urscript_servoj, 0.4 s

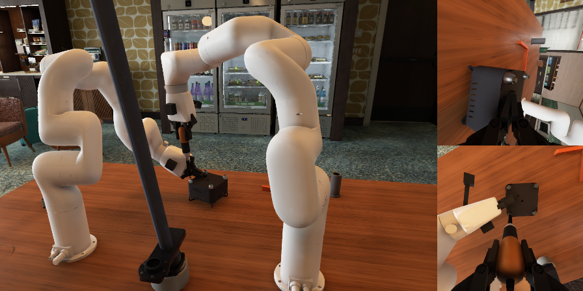R joints 73 11 -23 95 0 76 -105, 391 76 281, 4 -7 -100, -41 -91 4, 34. L joints -10 18 26 135 82 53 -57, 449 51 99, -3 -89 -46, -2 -46 89, 4. Camera -569 -264 582, 92 20 -33, 21 -98 -2
servoj([1.2738, 0.1929, -0.3955, 1.6638, -0.0017, 1.3275, -1.8358]) # right
rq_move(158) # right
servoj([-0.1825, 0.3214, 0.4467, 2.3544, 1.4272, 0.9332, -0.9911]) # left
rq_move(244) # left

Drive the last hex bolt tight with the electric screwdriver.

servoj([1.2739, 0.1928, -0.3955, 1.6614, -0.0019, 1.3298, -1.8358]) # right
rq_move(255) # right
servoj([-0.1790, 0.3270, 0.4465, 2.3568, 1.4283, 0.9237, -0.9940]) # left
rq_move(239) # left
